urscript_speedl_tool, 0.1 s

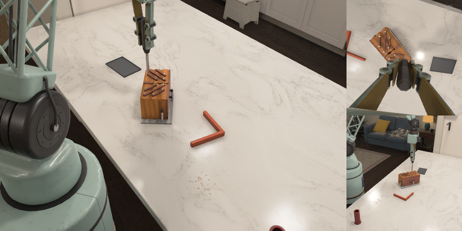R -99 566 1074, 2 100 3, -67 -1 74, 28. Base. Camera 822, 0 65 76, 100 0 0

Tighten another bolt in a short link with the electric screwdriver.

speedl(in_tool([0.000, 0.000, 0.013, 0.00, 0.00, 0.00]), a=5)
rq_move(255)
set_base([0.000, 0.000, 0.00])
